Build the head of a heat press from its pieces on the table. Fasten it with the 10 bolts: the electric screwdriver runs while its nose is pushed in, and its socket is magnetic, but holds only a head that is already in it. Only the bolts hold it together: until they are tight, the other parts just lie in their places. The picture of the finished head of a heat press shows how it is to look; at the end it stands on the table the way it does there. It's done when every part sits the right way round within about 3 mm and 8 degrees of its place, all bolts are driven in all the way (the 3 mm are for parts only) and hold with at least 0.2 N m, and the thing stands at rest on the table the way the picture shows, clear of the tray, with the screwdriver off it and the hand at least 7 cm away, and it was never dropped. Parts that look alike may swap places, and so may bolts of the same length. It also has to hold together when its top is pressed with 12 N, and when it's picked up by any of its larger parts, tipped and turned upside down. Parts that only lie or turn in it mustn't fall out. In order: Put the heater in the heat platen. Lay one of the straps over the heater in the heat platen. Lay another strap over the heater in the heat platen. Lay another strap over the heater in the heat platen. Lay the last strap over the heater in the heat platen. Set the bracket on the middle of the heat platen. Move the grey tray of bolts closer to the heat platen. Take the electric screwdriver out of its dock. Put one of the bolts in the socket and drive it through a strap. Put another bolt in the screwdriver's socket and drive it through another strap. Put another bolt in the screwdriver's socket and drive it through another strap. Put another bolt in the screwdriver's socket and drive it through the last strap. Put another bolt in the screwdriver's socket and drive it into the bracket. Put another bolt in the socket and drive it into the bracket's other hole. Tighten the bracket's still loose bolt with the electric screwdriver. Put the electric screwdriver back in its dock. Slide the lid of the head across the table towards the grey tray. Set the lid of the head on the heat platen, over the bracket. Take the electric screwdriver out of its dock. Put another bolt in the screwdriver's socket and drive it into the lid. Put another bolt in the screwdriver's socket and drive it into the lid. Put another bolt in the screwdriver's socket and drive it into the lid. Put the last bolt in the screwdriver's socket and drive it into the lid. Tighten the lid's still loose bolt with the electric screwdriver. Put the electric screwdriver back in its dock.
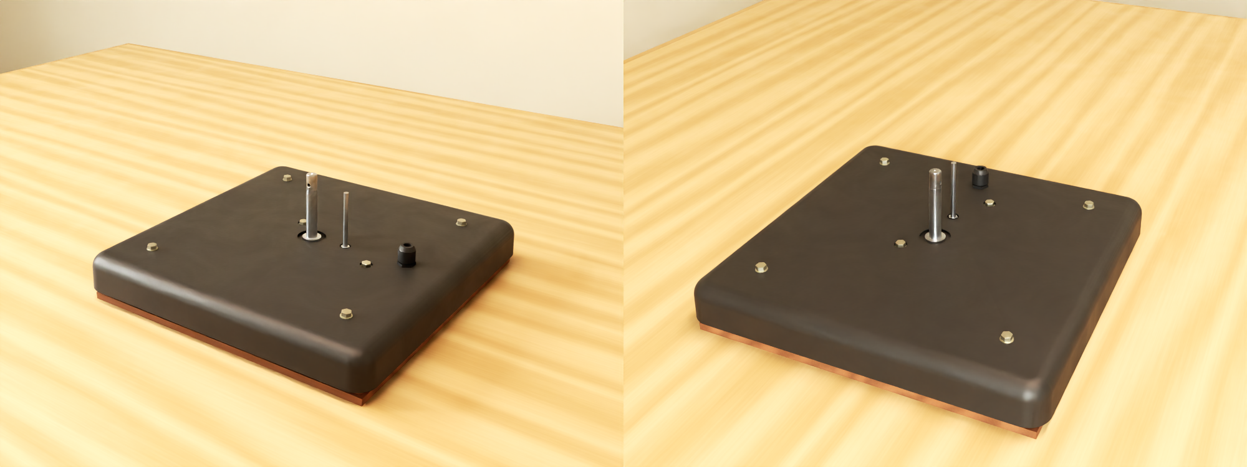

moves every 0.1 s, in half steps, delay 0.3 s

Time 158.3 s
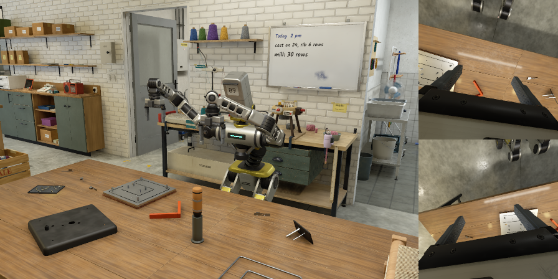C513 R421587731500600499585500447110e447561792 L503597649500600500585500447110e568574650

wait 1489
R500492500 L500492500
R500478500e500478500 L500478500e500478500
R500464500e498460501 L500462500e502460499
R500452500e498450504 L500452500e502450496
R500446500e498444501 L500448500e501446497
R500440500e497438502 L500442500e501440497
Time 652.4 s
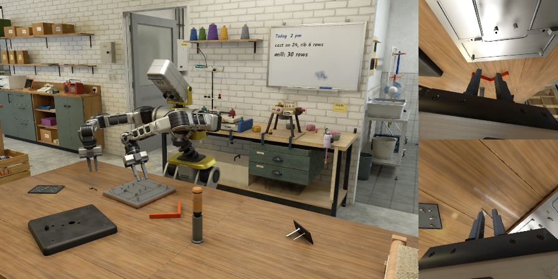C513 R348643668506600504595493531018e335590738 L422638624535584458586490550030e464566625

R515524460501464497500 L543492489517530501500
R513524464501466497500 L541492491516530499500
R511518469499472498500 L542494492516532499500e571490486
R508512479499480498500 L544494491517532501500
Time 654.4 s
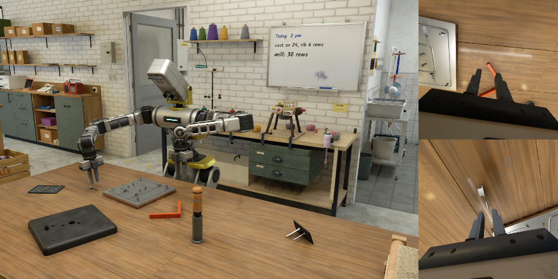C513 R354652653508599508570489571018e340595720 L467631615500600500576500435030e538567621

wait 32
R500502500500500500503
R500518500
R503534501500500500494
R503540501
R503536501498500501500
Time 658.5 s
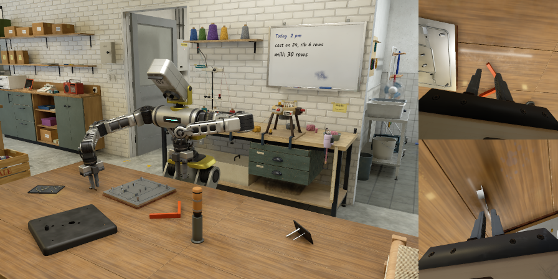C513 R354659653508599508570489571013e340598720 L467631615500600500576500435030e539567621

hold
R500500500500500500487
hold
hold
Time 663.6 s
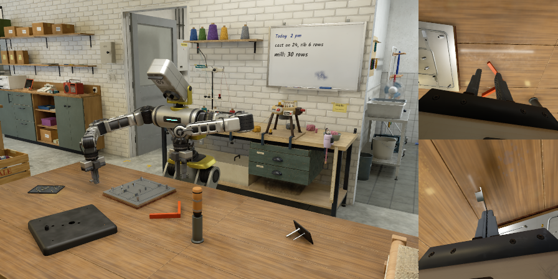C513 R357651652509600504565491575001e340596721 L467631615499600497570499429030e539567621

R540490482484468493500 L486496497487534506500
R540492482484468493500 L486496497487534506500e506496506
R542492483484470493500e501504497 L487498499487534506500
R543490485484470493500 L487496499485532507503
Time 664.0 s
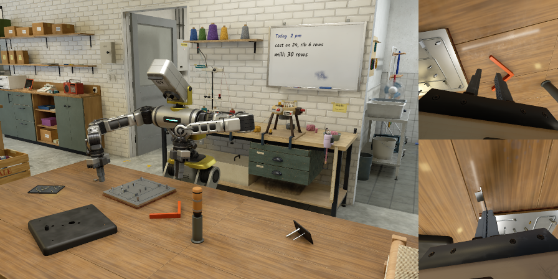C513 R366648648512599496545498589001e340595720 L464630614492599488550493414030e540567621

R543490485484468493500 L486496500487532506500
R541492483484468493500 L487498499487534506496
R542490483484470493500 L486498497487534506500
R543490485484470493500 L486496497487532506500
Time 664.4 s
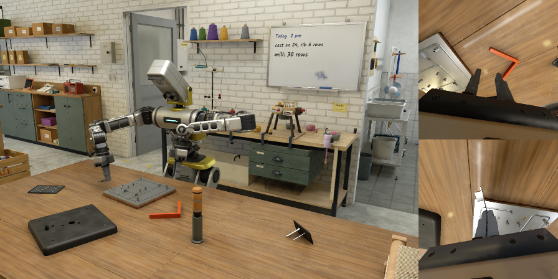C513 R375646645519597487522508597001e340596719 L461629613483597480527485405033e541567623

R543490485484468493500 L485494498487532506500
R543492485484468493500 L483494499485534507500
R543492485485470495500 L486496500485534507500
R541490483483470496500 L487496499487534506500
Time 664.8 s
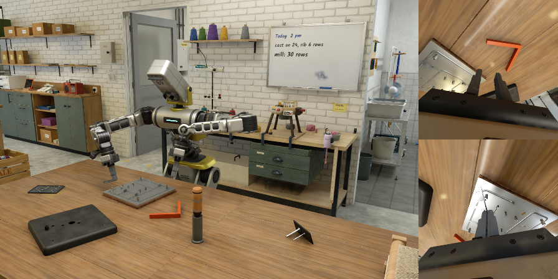C513 R384644641527594481499520598001e341598718 L457629613474594476502476403028e543568624

R543488485482468495500 L486496500487534506500
R541488486484468493500 L487496501487532506500
R541488486484470493500 L487496501487532506500
R544488487484470493500 L486496500487534506500e511500507
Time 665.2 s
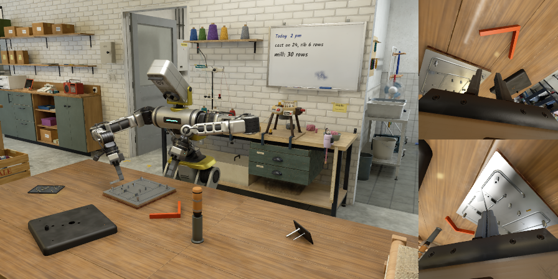C513 R393643638535591478479530593001e343600715 L455628613464590475481467408028e546570625

R542488488484470493500 L486496500487534506500
R542488488484468493500 L487494501487532506500
R541488486485468495500 L487496501487532506500
R543488485485470495500 L486496500485534507503
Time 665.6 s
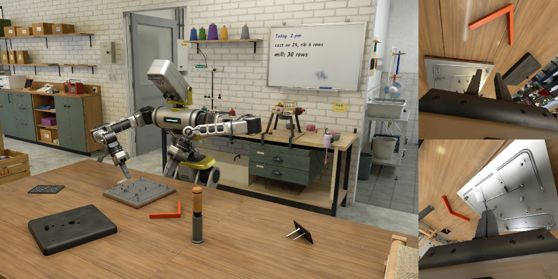C513 R402640635544586476460543581001e345602712 L451627613454586477460457419028e548571626

R544490487484470493500e516502476 L487496501487534506500
R542490488484470493500 L487496501487532506495
R540490489484468493500 L487496501487534506500
R542490488484468493500 L487496501487534506500
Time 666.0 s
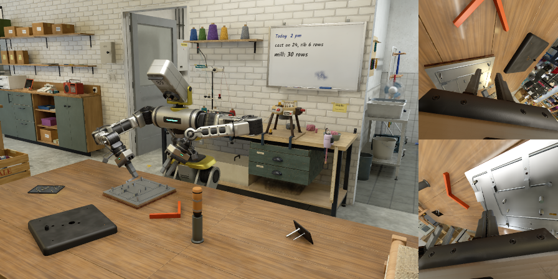C513 R413637632555581479442555561001e348604706 L448626613444581482442446439031e550572628

R543488489482470495500 L487494501487534506500
R543488489483470496500 L486496504487534506500
R543490489485470495500 L486496504485534507500
R540492489484470493500 L488496503485534507500
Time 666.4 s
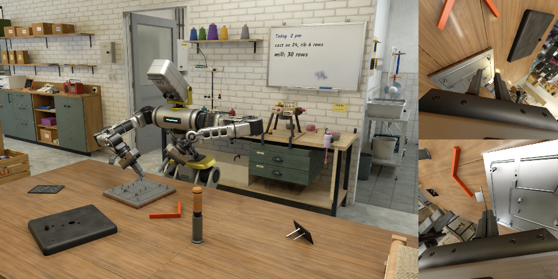C513 R422635629563576483433564538001e353605701 L445625613437577489432438461026e551573628

R534492490487474494500 L488496503487532506500
R525494494491480496500 L488496503487532506500e492496495
R514496496494490499500e510496489 L490496504489528505500
L492496503490522504500e495500496
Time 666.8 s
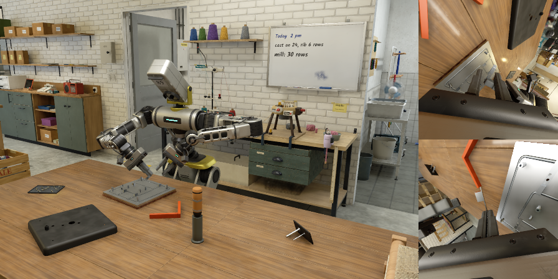C513 R431633627569572490430570514001e358606695 L442624614432573499428432487026e550574628

L497498502495512503500
L500502500
hold
hold
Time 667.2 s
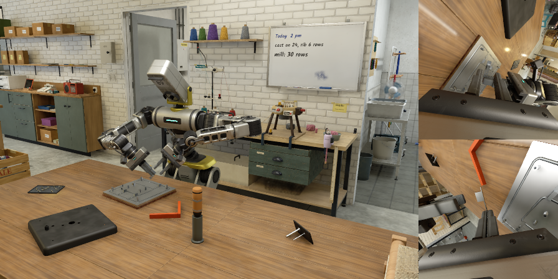C513 R434632626570571492430571507001e361606692 L440623615430571506430429506026e548573626

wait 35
L496504500500502500497
L485514502499502498507
L476524503
L475526502
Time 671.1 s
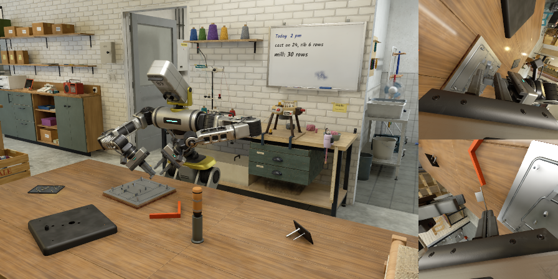C513 R434632626570571492430571507001e361607692 L440623615429570507430429506026e549574626

L477524500498502501500
L479520501
L487514501500500500503
L494506502
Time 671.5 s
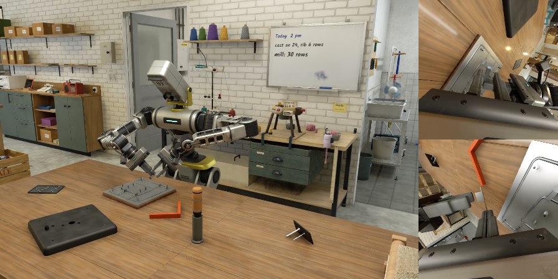C513 R434632626570571492430571507001e361607692 L436627615430571507429430507023e544574623

L498502501500500500494
hold
L500500500500500500477
hold
